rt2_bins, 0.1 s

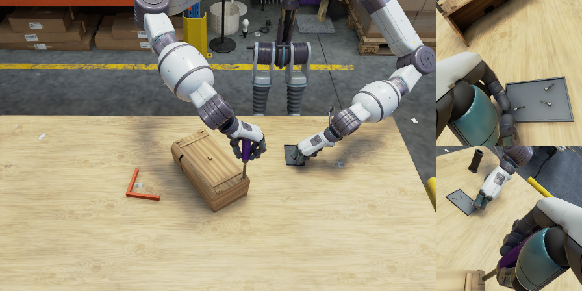R 683 -223 246, 2 -3 -100, -15 99 -3, 19, tips 23 37 153, 33 76 154, 9 78 154. L 511 43 22, -16 0 -99, -36 93 6, 0, tips 24 -43 133, 27 -73 135, 9 -54 93. Base. Camera 1587 -331 1260, -68 1 -73, 1 100 1

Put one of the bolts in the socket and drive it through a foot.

0 128 128 128 128 128 128 247 129 134 125 127 124 127 128 125 126 128 128 128 128 128 128 255 128 128 128 128 128 128 128 128 128 128 128 128
